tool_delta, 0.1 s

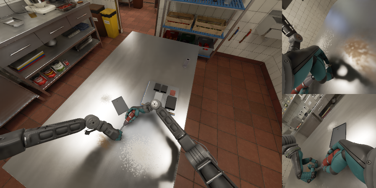R -89 670 202, -61 30 -73, -64 37 68, 27, tips 15 23 124, 24 64 125, 7 66 126, -10 43 56. L -161 716 113, 24 94 25, -75 2 66, 4, tips 18 -33 107, 18 -61 108, 6 -44 74, -10 -40 66. Base. Head 0 58. Camera 1476, 0 85 52, 100 0 0

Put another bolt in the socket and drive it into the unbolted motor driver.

R501500499500500500485t503530490i498486495m499483492r500499500 L500500500500500500499t500499500i500500500m500500500r500500500
